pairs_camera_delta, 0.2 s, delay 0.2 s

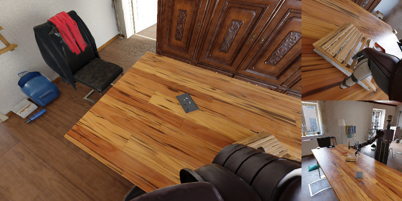R 474 299 571, -21 62 75, 92 -12 37, 52, tips 12 -5 105, 13 83 105, 6 37 62, -8 34 56, -18 33 50. Base. Head -24 53. Camera 734, 0 -60 -80

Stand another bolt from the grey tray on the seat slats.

position x=+0 y=+7 z=+10 rotation rx=+0.5 ry=+0.1 rz=-0.1 grip=-1 index index_x=-1 index_y=+0 index_z=+1 middle middle_x=+0 middle_y=+0 middle_z=+0 little little_x=+1 little_y=+0 little_z=+0 | base forward=+0 left=+0 turn_left=+0.0
